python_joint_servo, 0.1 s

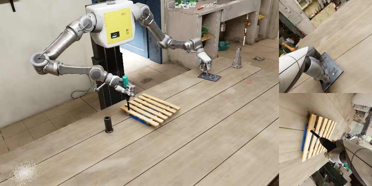R joints 17 70 -43 127 46 -24 -87, 592 -255 172, 94 17 -31, -30 84 -45, 0, tips 25 81 121, 25 86 105, 6 50 82, -12 47 78. L joints -6 38 1 114 31 -68 13, 508 473 38, 0 1 -100, -100 0 0, 0, tips 18 -40 122, 19 -62 124, 7 -46 80, -11 -44 72. Torso joints 751. Base. Camera 1603 -912 876, -71 50 -50, 61 79 -7
right.servo_j([0.297, 1.220, -0.757, 2.221, 0.804, -0.413, -1.515])
right.gripper.move(0.000)
right.move_thumb(0.025, 0.081, 0.121)
right.move_index(0.025, 0.086, 0.105)
right.move_middle(0.006, 0.050, 0.082)
right.move_ring(-0.012, 0.047, 0.078)
left.servo_j([-0.101, 0.661, 0.018, 1.992, 0.537, -1.186, 0.233])
left.gripper.move(0.000)
left.move_thumb(0.018, -0.040, 0.122)
left.move_index(0.019, -0.062, 0.124)
left.move_middle(0.007, -0.046, 0.080)
left.move_ring(-0.011, -0.044, 0.072)
torso.move(0.751)
base.move(0.000, 0.000, 0.000)

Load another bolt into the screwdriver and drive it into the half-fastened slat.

right.servo_j([0.284, 1.211, -0.753, 2.214, 0.787, -0.406, -1.519])
right.move_thumb(0.028, 0.096, 0.109)
right.move_index(0.025, 0.079, 0.104)
right.move_middle(0.006, 0.050, 0.077)
right.move_ring(-0.012, 0.047, 0.074)
left.servo_j([-0.100, 0.661, 0.018, 1.992, 0.537, -1.187, 0.233])
left.gripper.move(0.001)
left.move_thumb(0.018, -0.039, 0.122)
